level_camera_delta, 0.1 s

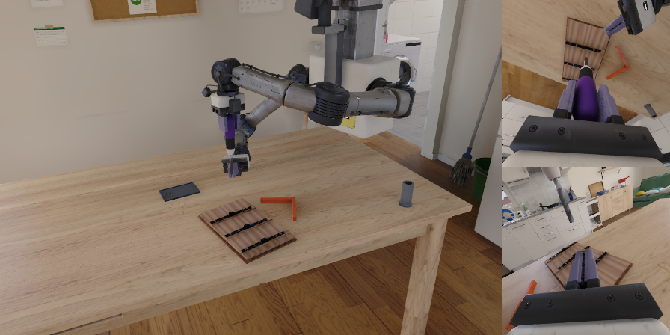R -98 626 1280, -15 -2 -99, -98 8 15, 2. L -90 418 1190, -3 100 -3, 80 4 60, 34. Base. Camera 763, -2 43 90, 100 4 0

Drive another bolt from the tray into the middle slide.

R498501501503500508498 L493481530503499498467 B500500500
